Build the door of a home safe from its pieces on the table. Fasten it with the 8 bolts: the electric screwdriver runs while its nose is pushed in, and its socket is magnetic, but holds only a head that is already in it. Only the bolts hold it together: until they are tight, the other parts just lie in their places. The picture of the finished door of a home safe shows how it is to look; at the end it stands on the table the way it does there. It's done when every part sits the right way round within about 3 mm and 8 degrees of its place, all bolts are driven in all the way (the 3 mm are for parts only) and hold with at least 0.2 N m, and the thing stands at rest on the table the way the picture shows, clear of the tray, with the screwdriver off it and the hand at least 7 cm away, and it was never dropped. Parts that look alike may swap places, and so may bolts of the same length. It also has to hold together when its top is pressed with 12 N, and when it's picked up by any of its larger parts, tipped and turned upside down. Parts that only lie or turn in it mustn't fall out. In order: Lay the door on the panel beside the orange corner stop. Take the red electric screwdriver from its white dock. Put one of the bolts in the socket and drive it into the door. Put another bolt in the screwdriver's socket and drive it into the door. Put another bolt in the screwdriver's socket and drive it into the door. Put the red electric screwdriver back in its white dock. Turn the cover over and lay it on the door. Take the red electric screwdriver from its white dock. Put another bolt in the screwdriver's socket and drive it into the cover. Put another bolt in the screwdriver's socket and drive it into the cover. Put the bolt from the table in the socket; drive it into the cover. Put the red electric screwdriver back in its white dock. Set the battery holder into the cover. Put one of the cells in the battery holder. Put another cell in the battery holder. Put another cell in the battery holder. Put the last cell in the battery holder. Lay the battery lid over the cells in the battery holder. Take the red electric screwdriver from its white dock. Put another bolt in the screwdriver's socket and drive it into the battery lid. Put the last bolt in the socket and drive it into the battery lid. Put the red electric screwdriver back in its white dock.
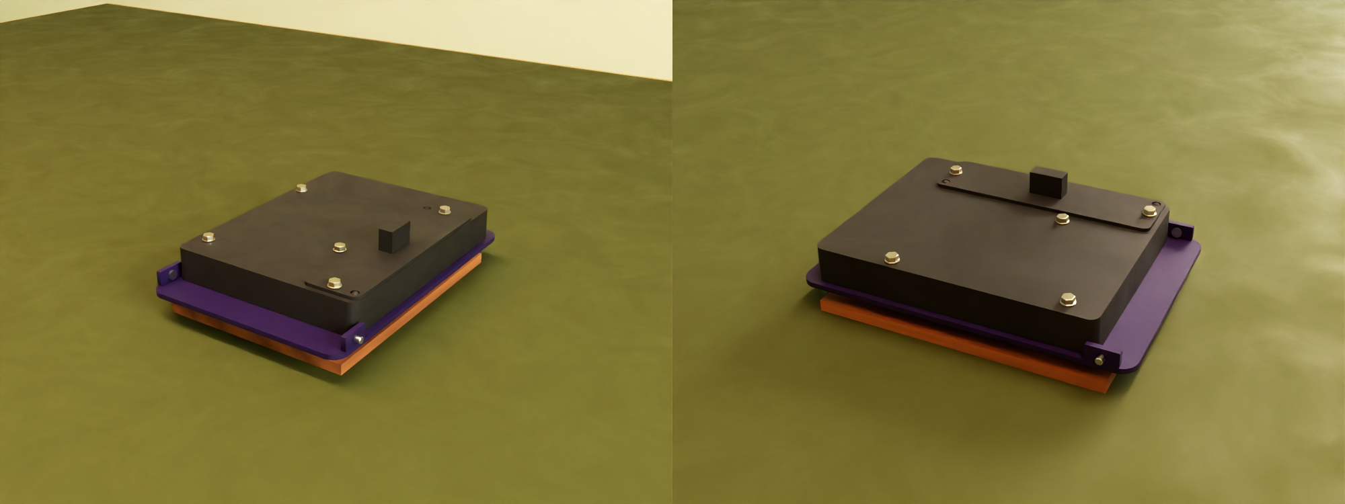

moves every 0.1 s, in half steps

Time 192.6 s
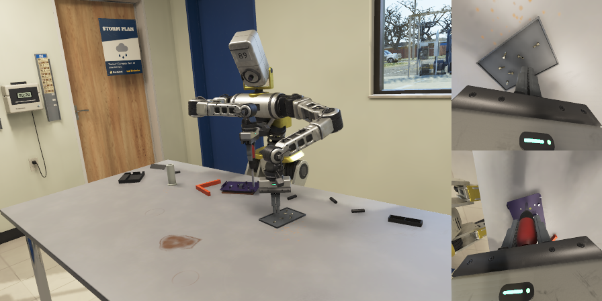C514 R521605622500600500462500408030e463547664 L537636546500600500401500514002e597561580

hold
hold
R500510500
hold
hold
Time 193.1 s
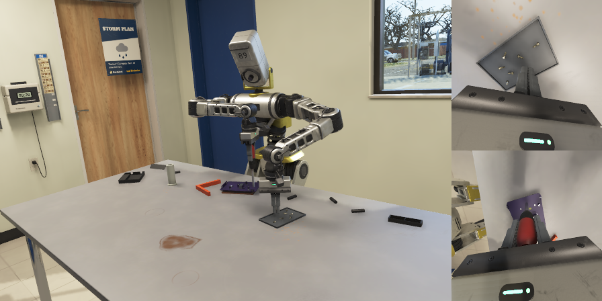C514 R521605622500600500462500408030e463547664 L537636546500600500401500515002e597561580

hold
hold
hold
hold
hold
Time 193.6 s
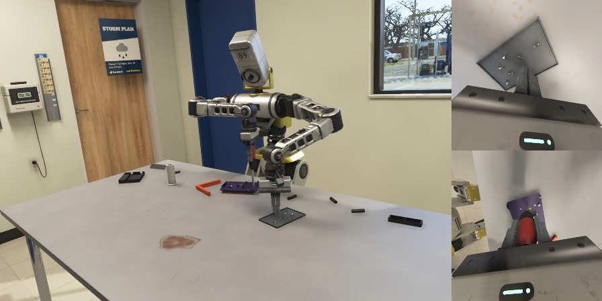C514 R521605622500600500462500408030e463547664 L537636546500600500401500515002e597561580

hold
R500510500
hold
hold
hold
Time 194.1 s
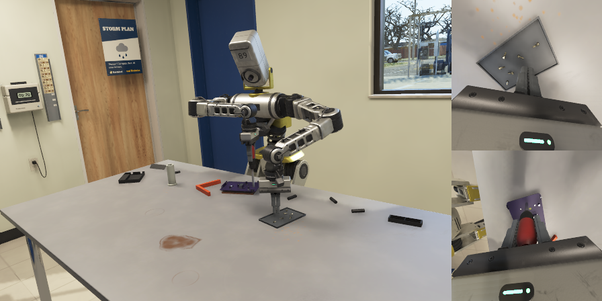C514 R521605622500600500462500407030e463547664 L537636546500600500401500514002e597561580

hold
hold
hold
R500506500
R500502500
